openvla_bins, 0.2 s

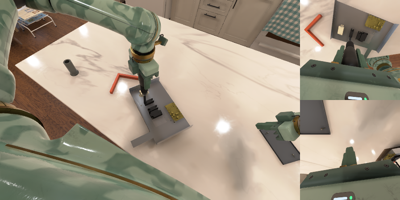R 433 102 541, -26 18 95, -85 42 -31, 0. L -22 -66 513, -1 53 85, 51 73 -45, 34. Base. Head 28 58. Camera 600, 0 -53 -85

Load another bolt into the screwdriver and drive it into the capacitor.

142 130 132 128 121 57 0 128 128 128 128 128 128 57 128 128 128 128 128
